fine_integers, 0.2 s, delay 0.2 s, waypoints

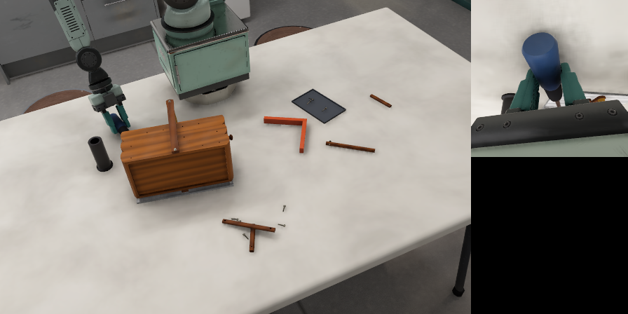R 95 -324 27, 41 10 -91, -23 97 0, 35. Camera 1240 -337 920, -67 22 -70, 39 92 -8
9496,-32423,2703,-3191,26912,702,3450

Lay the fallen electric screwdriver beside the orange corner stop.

8765,-32714,5008,-3185,26873,699,0
